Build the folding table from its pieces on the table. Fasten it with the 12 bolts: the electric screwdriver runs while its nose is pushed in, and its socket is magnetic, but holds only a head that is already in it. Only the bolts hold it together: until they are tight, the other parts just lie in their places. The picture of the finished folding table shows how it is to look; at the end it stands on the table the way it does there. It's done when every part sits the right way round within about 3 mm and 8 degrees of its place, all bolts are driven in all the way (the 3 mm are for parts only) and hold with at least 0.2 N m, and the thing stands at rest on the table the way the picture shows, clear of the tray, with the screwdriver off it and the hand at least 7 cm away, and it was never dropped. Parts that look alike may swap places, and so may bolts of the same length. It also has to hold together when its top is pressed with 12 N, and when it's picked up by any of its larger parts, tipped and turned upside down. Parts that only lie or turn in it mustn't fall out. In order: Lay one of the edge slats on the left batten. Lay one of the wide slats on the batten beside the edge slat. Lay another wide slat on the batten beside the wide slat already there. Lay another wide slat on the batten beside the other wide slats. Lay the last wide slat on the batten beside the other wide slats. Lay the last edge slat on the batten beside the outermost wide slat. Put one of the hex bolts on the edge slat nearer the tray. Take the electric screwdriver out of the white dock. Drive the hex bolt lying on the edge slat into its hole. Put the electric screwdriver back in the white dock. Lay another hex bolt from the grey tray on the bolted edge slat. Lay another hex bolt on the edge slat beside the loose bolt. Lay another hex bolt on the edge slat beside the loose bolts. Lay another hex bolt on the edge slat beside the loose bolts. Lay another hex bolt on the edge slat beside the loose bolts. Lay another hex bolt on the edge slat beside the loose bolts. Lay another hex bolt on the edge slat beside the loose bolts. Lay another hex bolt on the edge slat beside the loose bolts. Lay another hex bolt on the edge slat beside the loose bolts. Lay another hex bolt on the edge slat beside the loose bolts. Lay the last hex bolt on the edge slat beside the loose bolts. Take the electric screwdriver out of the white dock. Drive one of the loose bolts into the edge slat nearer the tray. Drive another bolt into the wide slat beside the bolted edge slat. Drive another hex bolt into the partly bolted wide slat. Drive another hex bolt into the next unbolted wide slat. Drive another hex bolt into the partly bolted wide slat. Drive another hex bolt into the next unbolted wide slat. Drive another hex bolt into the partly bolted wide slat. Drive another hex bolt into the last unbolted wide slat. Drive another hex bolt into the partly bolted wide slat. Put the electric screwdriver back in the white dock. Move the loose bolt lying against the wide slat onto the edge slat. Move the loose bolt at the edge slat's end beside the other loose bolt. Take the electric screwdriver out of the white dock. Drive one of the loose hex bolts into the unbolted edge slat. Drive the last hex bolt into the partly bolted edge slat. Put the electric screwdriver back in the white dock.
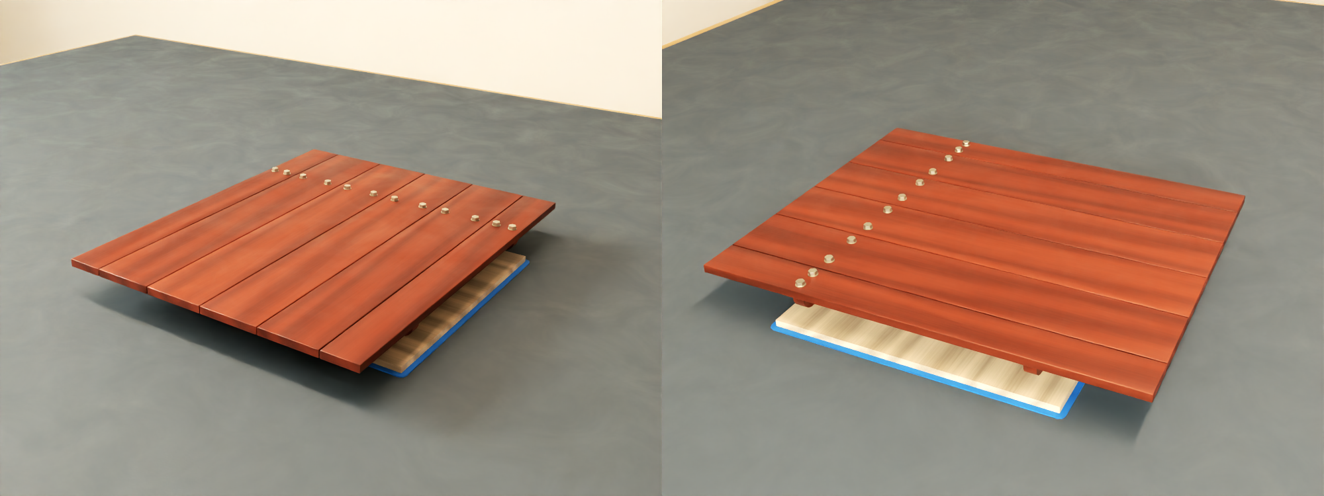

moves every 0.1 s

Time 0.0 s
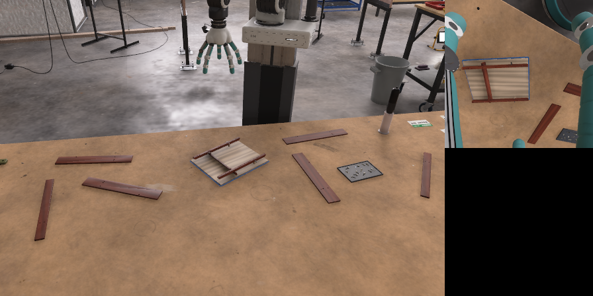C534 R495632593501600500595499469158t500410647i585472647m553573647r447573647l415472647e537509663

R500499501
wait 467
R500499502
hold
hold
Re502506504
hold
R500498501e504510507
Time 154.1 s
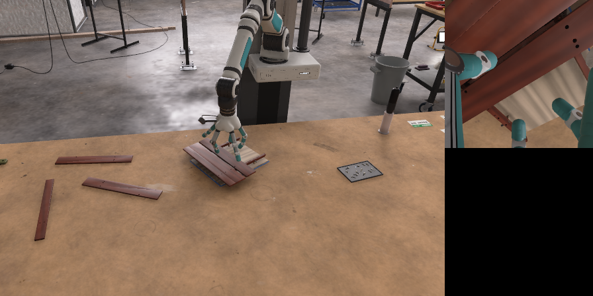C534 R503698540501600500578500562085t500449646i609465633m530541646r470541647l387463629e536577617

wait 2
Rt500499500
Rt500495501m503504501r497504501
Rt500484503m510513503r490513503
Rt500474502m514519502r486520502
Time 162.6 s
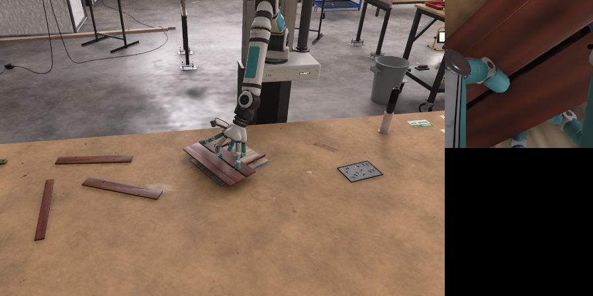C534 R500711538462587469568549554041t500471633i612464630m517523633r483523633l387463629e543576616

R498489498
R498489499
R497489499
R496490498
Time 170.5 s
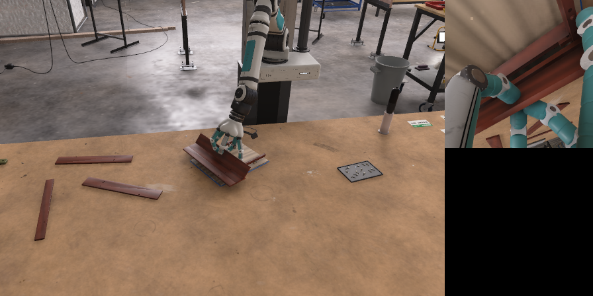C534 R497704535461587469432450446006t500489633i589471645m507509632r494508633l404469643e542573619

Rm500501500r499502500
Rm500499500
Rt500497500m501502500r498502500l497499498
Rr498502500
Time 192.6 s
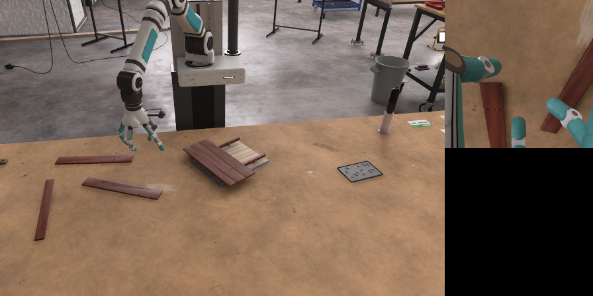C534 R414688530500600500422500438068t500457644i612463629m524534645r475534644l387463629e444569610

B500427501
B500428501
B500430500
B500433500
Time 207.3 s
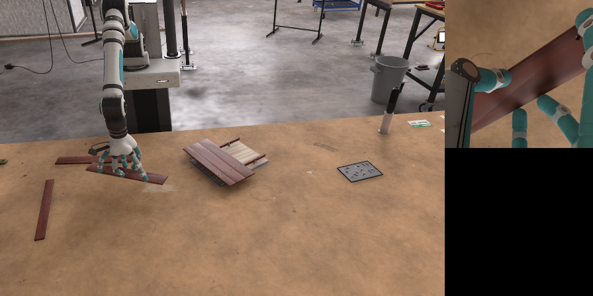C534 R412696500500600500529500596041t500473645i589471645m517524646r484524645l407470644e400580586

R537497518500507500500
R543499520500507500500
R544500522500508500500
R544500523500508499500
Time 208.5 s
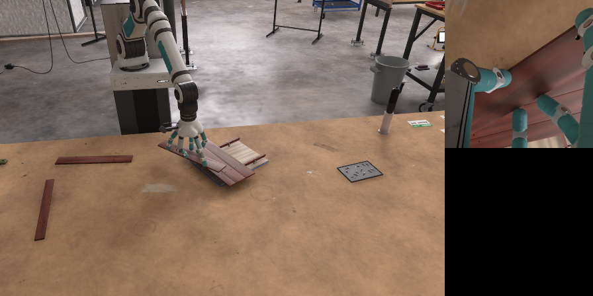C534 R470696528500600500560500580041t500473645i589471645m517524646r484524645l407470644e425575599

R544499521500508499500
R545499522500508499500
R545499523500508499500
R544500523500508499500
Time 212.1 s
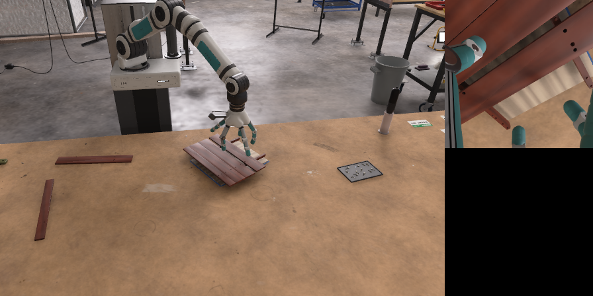C534 R513698548501600500578499562125t500429650i613463629m542557649r459557649l388463629e446584607

Rt500477498m514520498r486520498
Rt500486497m508511497r491512497
Rr496506498
hold
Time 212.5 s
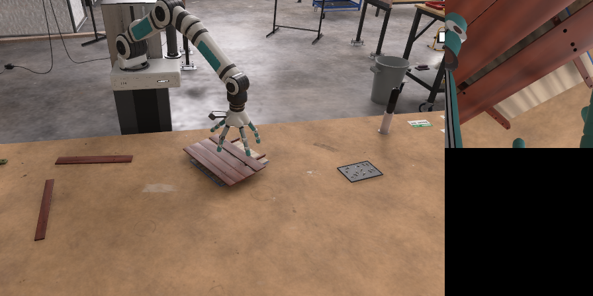C534 R513698548501600500578499562158t500410647i613463629m552572647r448572647l388463629e446584607

hold
Rt500501500m500499500r500499500
R499499501499500502500t500506500m497496500r502497500
R500500501498500504500m496495500r503496500
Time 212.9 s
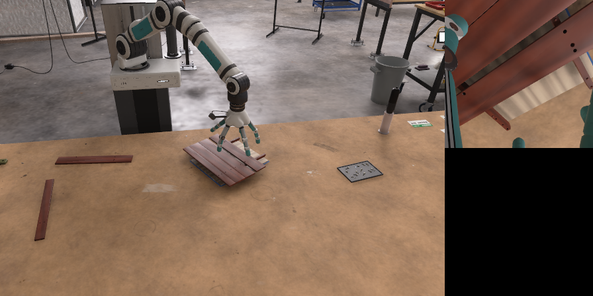C534 R512698548499600500578501562156t500414647i613463629m551569647r449570647l388463629e446584608

R501501501495500506500t500507500m495494500r505494500
R502501502493500508500t500504500r503496500
R502502504492500510500t500505500m496495500r503495500
R502503503490500512500t500507500m496494500r504494500
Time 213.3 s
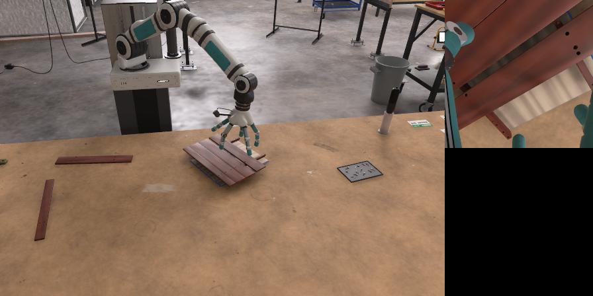C534 R513699549486599490577517562141t500421647i613463629m545563647r454563647l388463629e450587610

R502503503490500513500t500509500m494492500r505493500
R502503503490500513500t500508500m494491500r506492500
R502502502490500512500t500507500m494491500r507491500
R502502503490500511500t500506500m494491500r507491500
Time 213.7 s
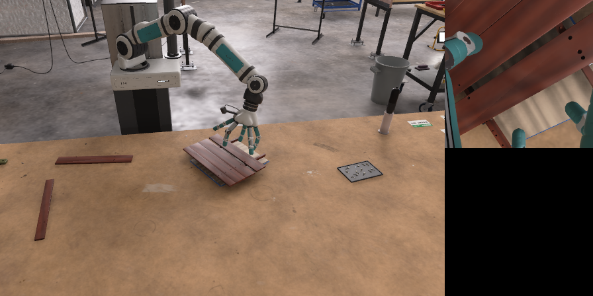C534 R514701549469592476572539557117t500431647i613463629m538552647r461553647l388463629e457594613

R501501502492500509500t500506500m493491500r507491500
R500501502494500506500t500507500m493491500r506491500
R500500501497500504500t500508500m497496500r506492500
Rt500508500m497496500r503496500
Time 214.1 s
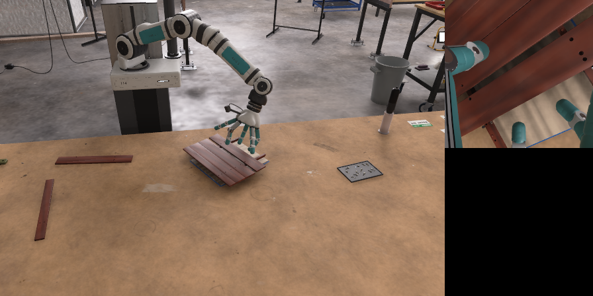C534 R514701549461587470568549554095t500440647i613463629m532544647r469543647l388463629e461598615

Rt500508500r502497500
Rt500504500m498497500
Rt500505500m497496500r503496500
Rt500505500m497496500r503496500
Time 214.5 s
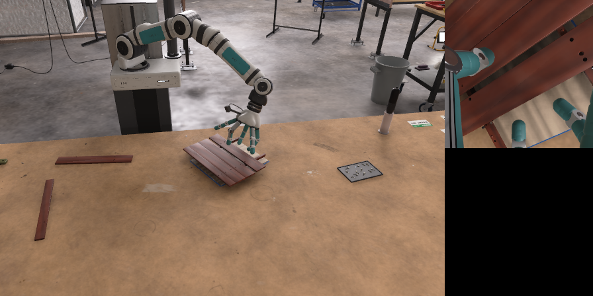C534 R514701549461587470568549554085t500447647i613463629m529540647r471540647l388463629e461599615

Rt500505500m497496500r503496500
Rt500505500m498497500r503496500
Rt500505500
Rt500504499i499501501m498497499r502497499l501500501
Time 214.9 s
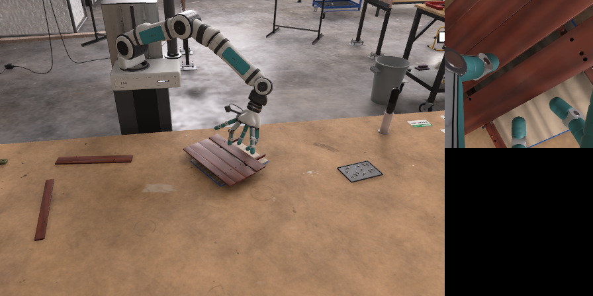C534 R514701549461587470568549554075t500454647i613463629m527537647r474536647l388463629e461599615

Rt500507498i497501503m496494498r504494498l505502504
Rt500501500i500500499m500499500r500500499l499500500
Rt500502498m499499498r501498496
Rt500504494m498497494r502498494
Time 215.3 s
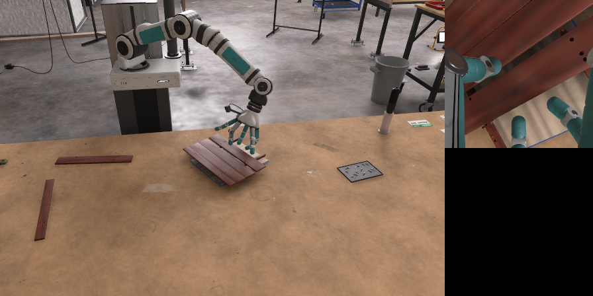C534 R514701549461587470568549554067t500458645i610464632m524533645r476533644l388464630e461599615

hold
Rt500502500i503499497m499499500r501499500l500500501
Rt500505498i502500499m498497499r503496498l504501504
Rt500500499i504499496m500501500r500500499l501500500
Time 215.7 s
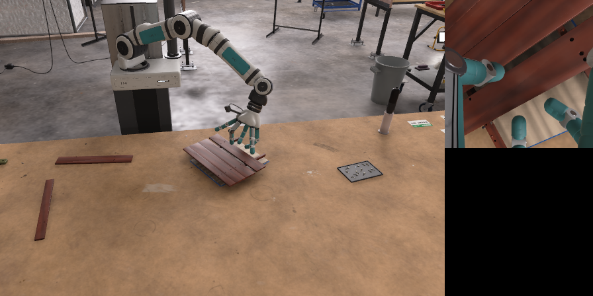C534 R514701549461587470568549554057t500464641i609465632m522530641r479529640l389464631e461599615

Rt500502495m498498495r501498495
Rt500503495m498498495r501498495
Rt500504495m498497494r502497494
Rm498497495r502497496l496499496
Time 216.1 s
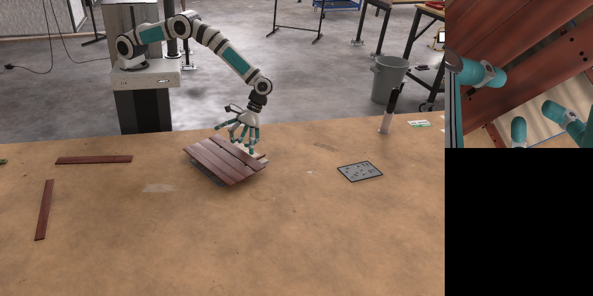C534 R514701549461587470568549554050t500467635i613464629m519527635r481526634l392465633e461599615

Rt500501497
Rt500501500m500499500
Rt500501502i498500502m499498499r502498499l497499497
Rt500504500i496501504m497496498r503496498l500500499
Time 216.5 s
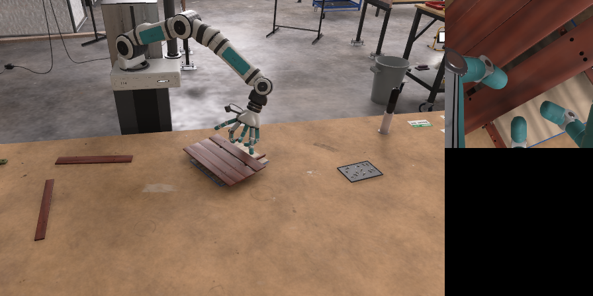C534 R514701549461587470568549554046t500468635i612464630m518525633r482525632l392465633e461599615

Rt500504498i494502505m497496497r504495498l503501503
Rt500504497i494502505m497496498r503496498l504501504
Rt500503497i494502505r502497499l504501503
Rt500505497i494502505m498497499l504501503
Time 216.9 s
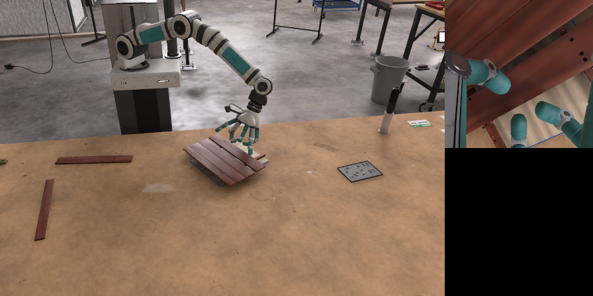C534 R514701549461587470568549554035t500473631i605466636m515521630r486520630l398467638e461599615

Rt500498501i507498494m502503502r498503502l495498495
Rt500497502l493498494
Rm502503502
Rl494498495
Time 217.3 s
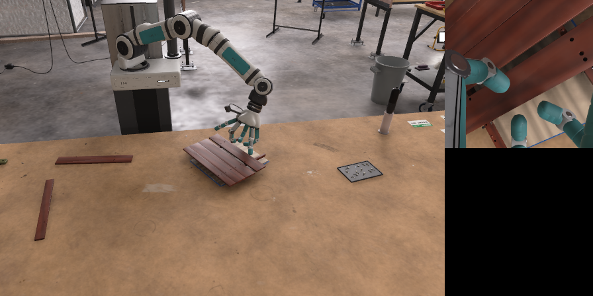C534 R514701549461587470568549554041t500471632i612464630m517523632r484523632l396466637e461599615

hold
hold
R499503501
R499510501l496499497
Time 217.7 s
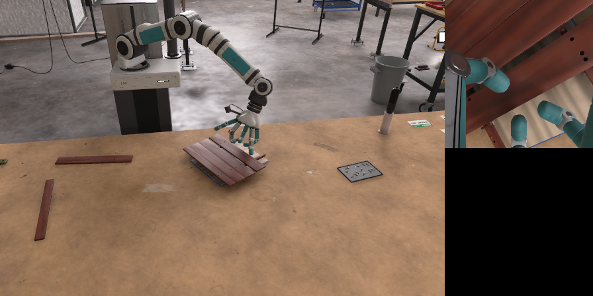C534 R514703549461587470568549554041t500471633i612464629m517523632r483523632l393465635e461599615

R499517501
R499522501l496499496
R497520500l496499496
R496515498
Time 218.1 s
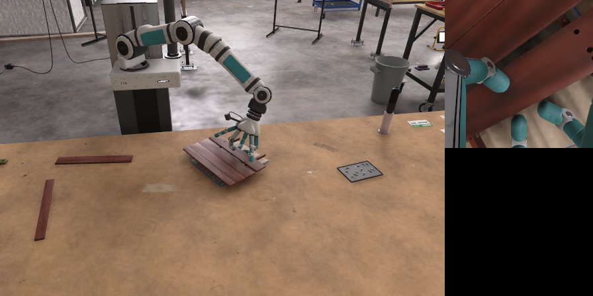C534 R514711549461587470568549554041t500471633i612464629m517523632r483523632l389464630e463604614

R494508496
R492503496
R491500495
R490499495
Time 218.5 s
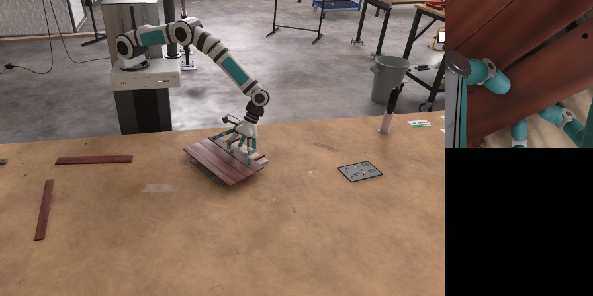C534 R511713547461587470568549554039t500473631i612464629m517523632r483523632l387463629e462605612

R492496496
R494491497t500496503
R494489498t500494504
R495489498t500494504
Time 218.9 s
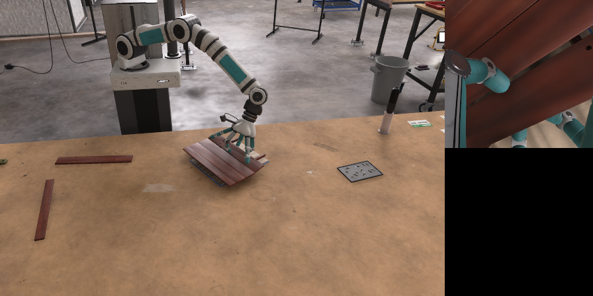C534 R509710546461587470568549554042t500470633i612464629m517523632r483523632l387463629e461602612

R496489498t500499500
R496489498t500501499
R496492499
hold
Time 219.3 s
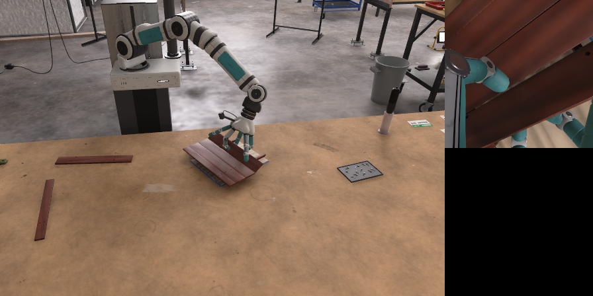C534 R508706544461587470568549554042t500470633i612464629m517523632r483523632l387463629e459599612

hold
hold
hold
Rt500502500m500499500
Rt500505500m498496500r502497500
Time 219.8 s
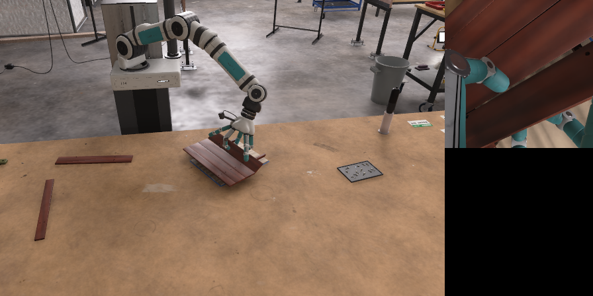C534 R508706545461587470568549554041t500471632i612464629m517523632r483523632l387463629e459599612

R500498501t500505500m497496500r502496500
Rt500505500m497496500r503496500
R500498502t500504500m497496500r503496500
Rt500504500m497496500r503496500
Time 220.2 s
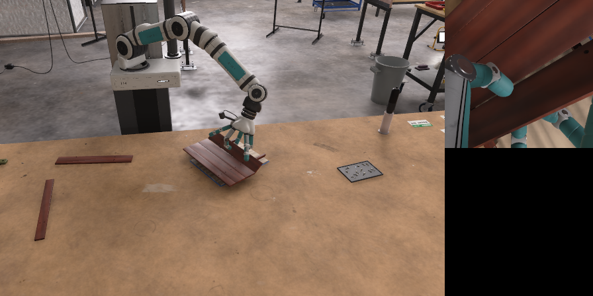C534 R509706545461587470568549554030t500477632i612464629m514519633r486519632l387463629e460599612

R500497502t500504500m497496500r503496500
Rt500504500m497496500r503496500
R500498502t500504500m497496500r503496500
Rt500504500m497495499r503496500
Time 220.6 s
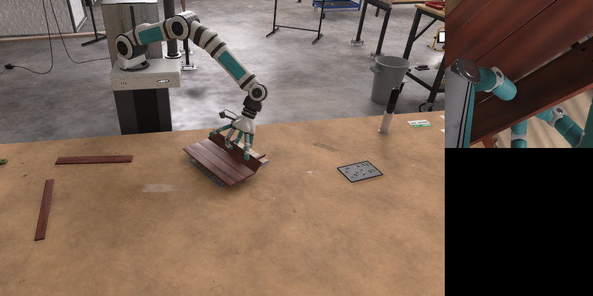C534 R509706545461587470568549554019t500483632i612464629m511514633r490514633l387463629e460599612

Rt500505500m497495499r503496500
Rt500505500m497496500r503496500
Rt500505500m497496500r503496500
Rt500505500m497496500r503496500
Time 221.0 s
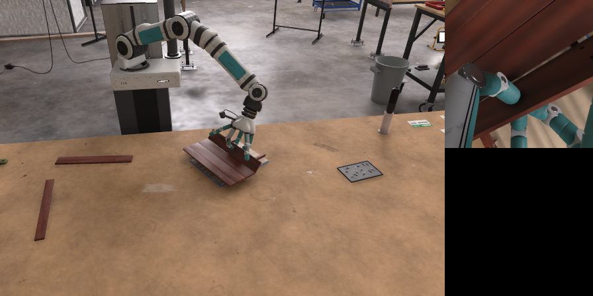C534 R509706545461587470568549554008t500489633i612464629m508510633r493510633l387463629e460599612

Rt500505500m498498499r503495499
Rt500501499r501499498
R499499501t500502496i497501502m497497496r502497496l503501503
Rt500504495i494502505m496495495r503496495l506502505
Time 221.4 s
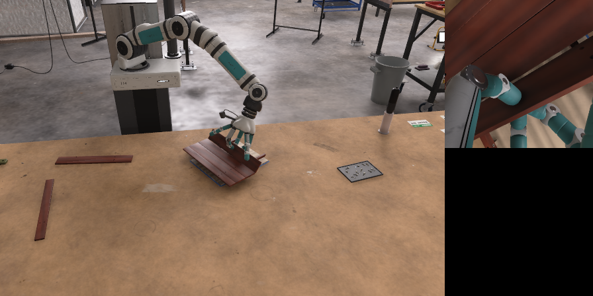C534 R509706545461587470568549554005t500490632i610464631m507509633r493508633l389464630e460599612

Rt500505496i494502505l506502505
Ri494502505l506502505
Ri494502505l506502505
R499494500i494502504l506502505
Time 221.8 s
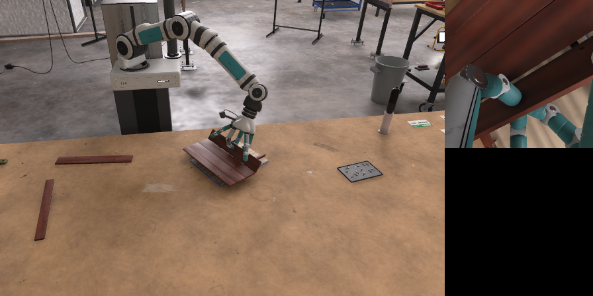C534 R509706545461587470568549554005t500490632i603467637m507509633r493508633l396466637e460599612

R499487500i494502504l506502504
R499482501499503498500i494502504l506502504
R499482501498509494500i493502504r504497497l507502504
R498485500497516490500i493502504l507502504
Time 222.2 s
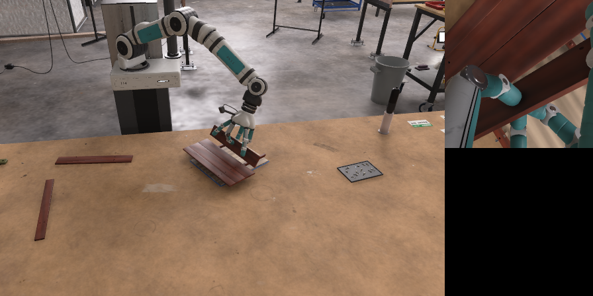C534 R509699545464589471575546547005t500490632i595469642m507509633r493508633l404469642e458595613

R497489499496523486500i493502504l506502503
R498492500497526485500i495502503l505502502
R498493499498527485500l504501502
R498493499498528485500
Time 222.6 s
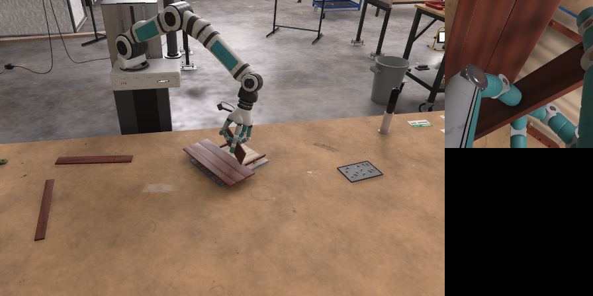C534 R509697545474594480595529512005t500490632i590471645m507509633r493508633l410471645e454590611

R497493500499529486500
R497492499499529487500
R497494499500529488500
R497493499501529488500
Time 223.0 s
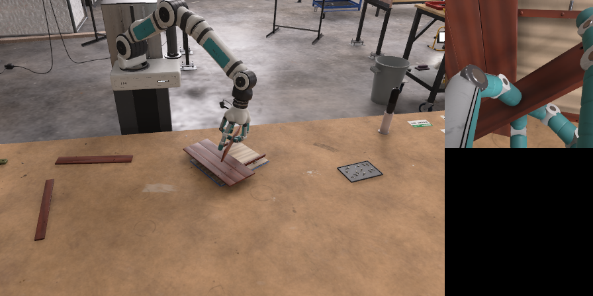C534 R509694544485598488595511470005t500490632i590471645m507509633r493508633l411471645e449585610

R497493500503529489500
R497493500503529490500
R497494499503529491500
R497495500502530493500
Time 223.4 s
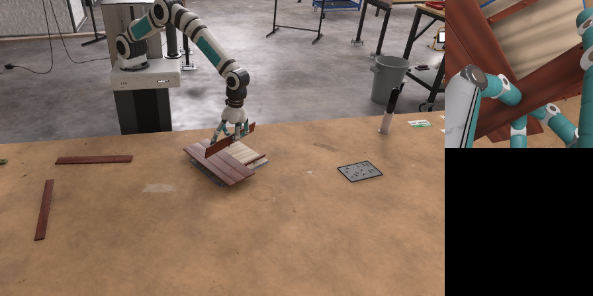C534 R508692544495600496574501432005t500490632i589471645m507509633r493508633l411471645e445582608

R497497500500531496500
R498499500498531499500
R499501500495530502500
R499502500492529505500m496496496
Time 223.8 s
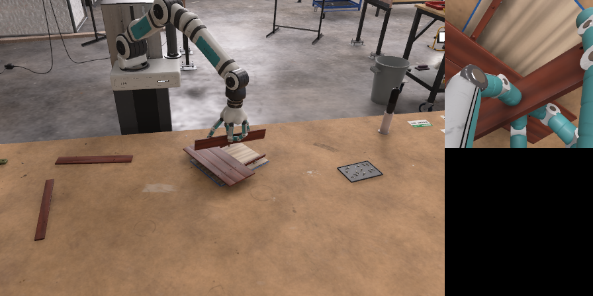C534 R508693544493600494536497407005t500490632i589471645m507509633r493508633l411471645e445582608

R499503501491529505500
R499504501490530504500
R498504500489530504500
R499503500488529504500
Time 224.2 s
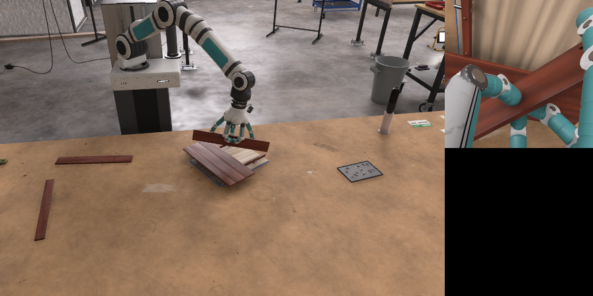C534 R507695543482597485494484401005t500490632i589471645m507509633r493508633l411471645e448585609

R499503501487529503500
R498504502486528502500
R498504501485528501500
R498504501485527501500
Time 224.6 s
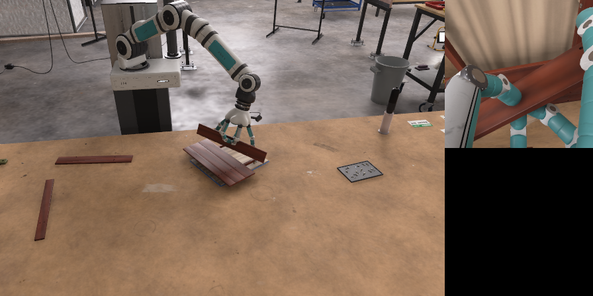C534 R507697543471593476456465417005t500490632i589471645m507509633r493508633l411471645e452589611

R498504501485526500500
R498504500486523499500r504498498
R499505500488518499500
R499506500492512500500
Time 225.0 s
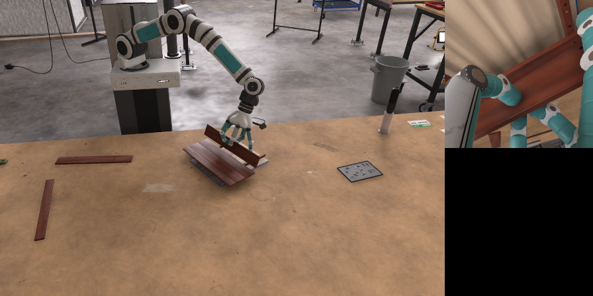C534 R506699543463588470434452442005t500490632i589471645m507509633r493508633l411471645e456593612

R499508501496506500500
R499509501498502500500
R499509501
R499507501
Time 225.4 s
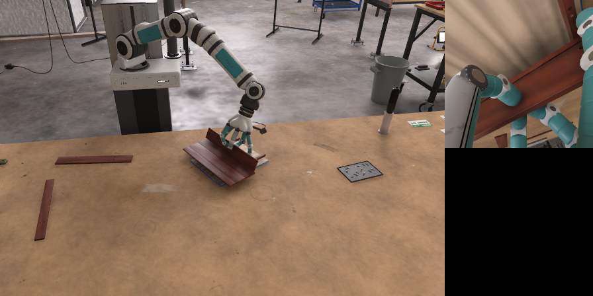C534 R506704543461587469432450446005t500490632i589471645m507509633r493508633l411471645e458596611

R499503501500500499500
Rm497495496r503497497
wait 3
Rt500503498m498497498r501498499
Rt500501500m500499500r500499500
Rt500499500m500501500r500501500
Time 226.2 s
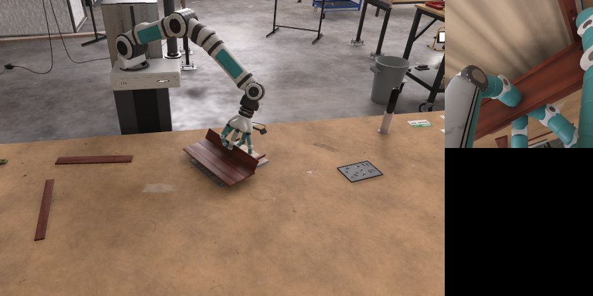C534 R506704543462587469432451446004t500491632i589471645m506509633r495509633l411471645e458596611

Rm501501500r500501500
Rt500498500r499501500
hold
Rt500498500m501502500r499502500
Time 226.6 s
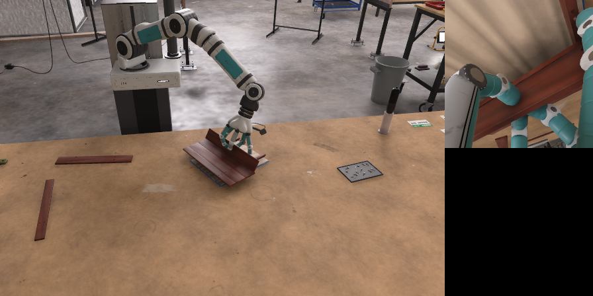C534 R506704543462587469432451446007t500489632i589471645m507510633r493510633l411471645e458596611

Rt500497500r499503500
R499499500m501502500
hold
Rt500499500m501502500r499501500
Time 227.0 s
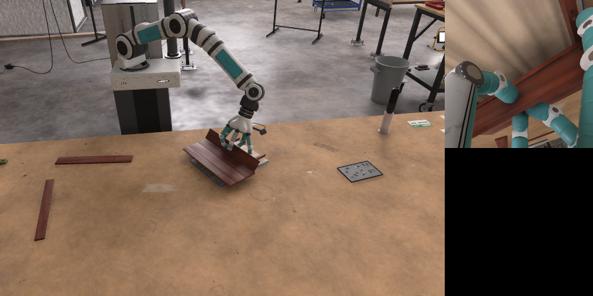C534 R506704543462587469432451446013t500486632i589471645m508512633r493513633l411471645e458597611

Rt500496500i511496494m503503500r497503499l489496494
Ri516495490l487496492
Ri516495489l484495489
Rt500498500i511496491m501502500r498501500l487496491
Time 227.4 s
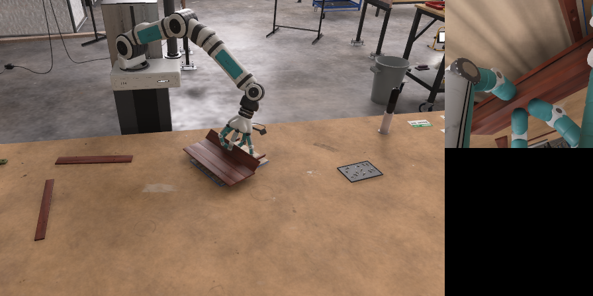C534 R506704543462587469432451446020t500482632i603467637m511514633r490515632l398467638e458597611

Rt500496500i509497493m503504500r497503500l491497493
Ri506498495l494498495
hold
Rt500499500
